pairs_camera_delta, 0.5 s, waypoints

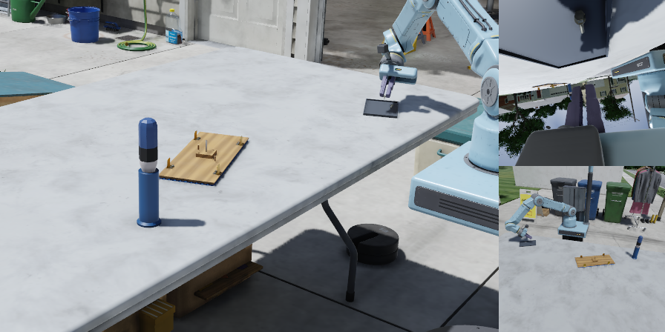R 384 -210 2239, -29 84 -47, 94 16 -30, 6. Base. Camera 680, 4 -93 -37

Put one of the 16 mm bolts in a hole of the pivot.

position x=-121 y=+6 z=-109 rotation rx=+19.0 ry=-15.1 rz=-8.4 grip=-5
